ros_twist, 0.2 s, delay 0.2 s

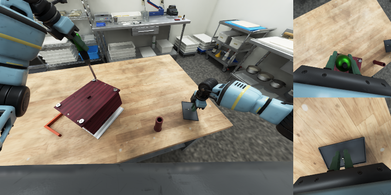R 539 -324 788, -1 0 -100, -99 16 1, 13. L 642 287 1154, 37 -21 -90, -50 -87 -1, 32. Base. Camera 172 -1 1346, 64 -1 -77, -1 -100 0

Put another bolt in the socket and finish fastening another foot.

right_twist: {linear: {x: 0.000, y: 0.000, z: 0.000}, angular: {x: 0.00, y: 0.00, z: 0.00}}
right_gripper: {position: 0.013}
left_twist: {linear: {x: -0.009, y: 0.002, z: 0.000}, angular: {x: 0.00, y: 0.00, z: 0.00}}
left_gripper: {position: 0.000}
cmd_vel: {linear: {x: 0.000, y: 0.000}, angular: {z: 0.00}}
